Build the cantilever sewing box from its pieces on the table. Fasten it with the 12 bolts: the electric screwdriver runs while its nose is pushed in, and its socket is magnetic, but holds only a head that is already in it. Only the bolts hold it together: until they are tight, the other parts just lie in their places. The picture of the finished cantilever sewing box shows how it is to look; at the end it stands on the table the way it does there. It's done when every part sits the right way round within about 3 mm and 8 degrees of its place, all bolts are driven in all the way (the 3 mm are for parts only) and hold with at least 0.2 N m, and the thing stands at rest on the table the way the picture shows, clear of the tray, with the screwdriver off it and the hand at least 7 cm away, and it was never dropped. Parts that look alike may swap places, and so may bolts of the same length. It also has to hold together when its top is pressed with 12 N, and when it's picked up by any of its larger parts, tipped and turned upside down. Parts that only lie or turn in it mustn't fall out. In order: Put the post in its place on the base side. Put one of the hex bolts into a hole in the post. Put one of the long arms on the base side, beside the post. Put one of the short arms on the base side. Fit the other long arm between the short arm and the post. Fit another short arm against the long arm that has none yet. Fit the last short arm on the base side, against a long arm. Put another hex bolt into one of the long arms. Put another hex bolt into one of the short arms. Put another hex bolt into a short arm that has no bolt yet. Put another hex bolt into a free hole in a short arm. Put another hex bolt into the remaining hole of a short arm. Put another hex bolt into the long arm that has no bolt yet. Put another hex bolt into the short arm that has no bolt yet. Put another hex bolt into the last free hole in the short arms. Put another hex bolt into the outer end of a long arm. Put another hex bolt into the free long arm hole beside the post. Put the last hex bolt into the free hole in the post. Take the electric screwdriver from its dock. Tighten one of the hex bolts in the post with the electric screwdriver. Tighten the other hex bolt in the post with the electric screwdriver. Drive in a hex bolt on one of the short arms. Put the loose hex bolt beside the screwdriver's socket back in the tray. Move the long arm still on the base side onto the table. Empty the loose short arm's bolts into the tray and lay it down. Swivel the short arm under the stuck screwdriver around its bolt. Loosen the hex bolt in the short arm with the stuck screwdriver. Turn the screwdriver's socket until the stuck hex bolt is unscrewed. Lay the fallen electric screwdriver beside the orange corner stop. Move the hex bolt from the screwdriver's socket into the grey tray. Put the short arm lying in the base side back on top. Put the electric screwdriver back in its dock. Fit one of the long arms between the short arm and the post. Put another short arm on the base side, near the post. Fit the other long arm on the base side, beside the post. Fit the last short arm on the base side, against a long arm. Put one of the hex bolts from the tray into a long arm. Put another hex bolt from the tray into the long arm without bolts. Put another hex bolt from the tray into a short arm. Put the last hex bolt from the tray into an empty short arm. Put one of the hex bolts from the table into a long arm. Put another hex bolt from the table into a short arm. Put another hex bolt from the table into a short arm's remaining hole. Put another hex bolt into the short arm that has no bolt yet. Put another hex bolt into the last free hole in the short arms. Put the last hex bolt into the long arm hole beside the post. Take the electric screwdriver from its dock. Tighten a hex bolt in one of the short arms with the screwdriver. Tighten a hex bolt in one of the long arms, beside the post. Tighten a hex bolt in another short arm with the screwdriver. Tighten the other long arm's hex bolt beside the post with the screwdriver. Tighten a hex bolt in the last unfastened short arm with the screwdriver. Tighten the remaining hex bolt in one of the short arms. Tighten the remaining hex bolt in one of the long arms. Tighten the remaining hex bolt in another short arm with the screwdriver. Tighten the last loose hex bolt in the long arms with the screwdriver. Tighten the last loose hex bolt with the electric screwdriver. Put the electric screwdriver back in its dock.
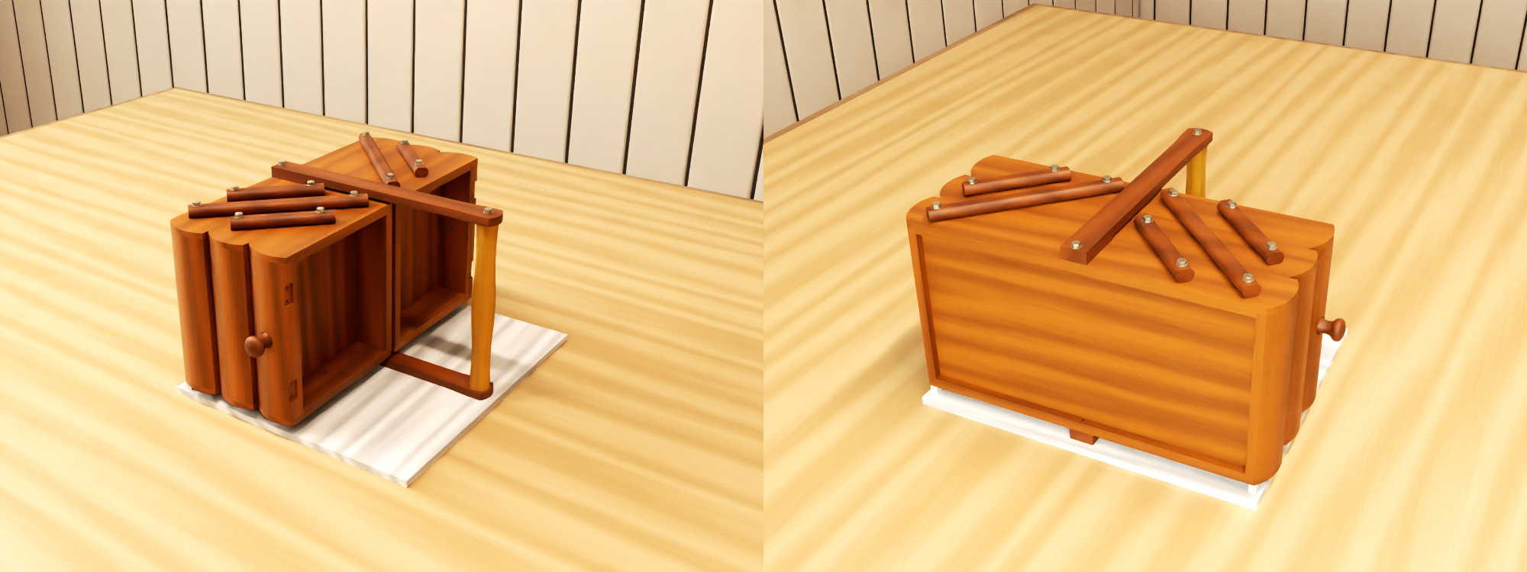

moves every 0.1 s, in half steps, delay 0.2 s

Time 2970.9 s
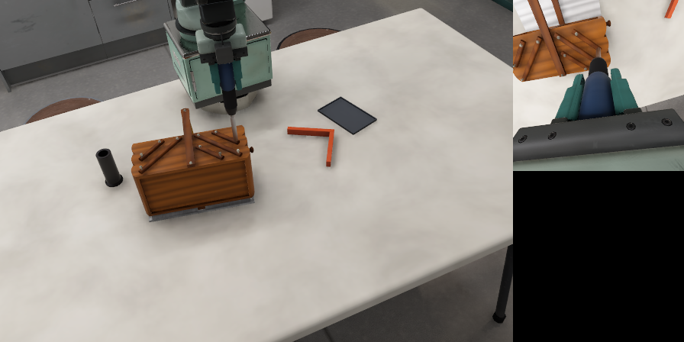C544 R473652471500600500598500518034e459549538

hold
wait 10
R499504501
R499498501
R500496500
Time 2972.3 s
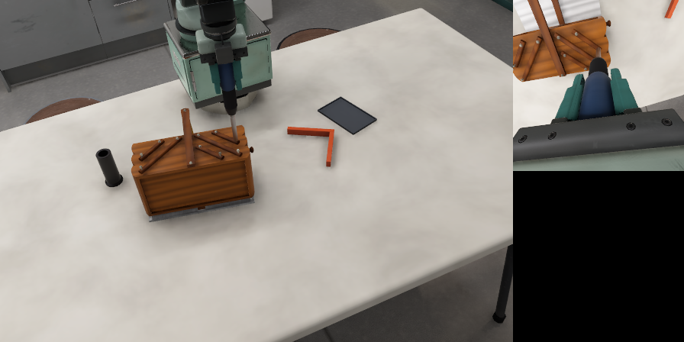C544 R473652471500600500598500518034e459549538

R500494500
R500494500
R500490500
R500488500
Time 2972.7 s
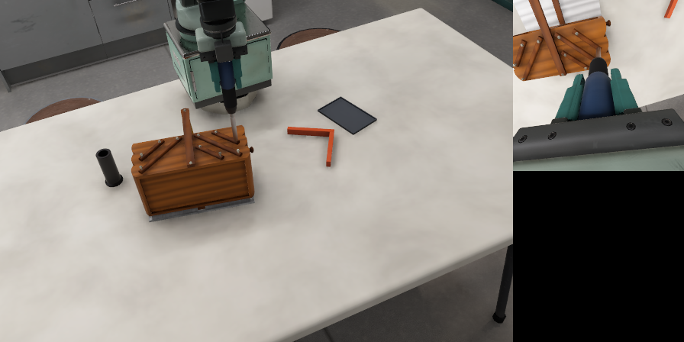C544 R473651471500600500598500518034e459549539

hold
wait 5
R500496500
R501484499
R500476492
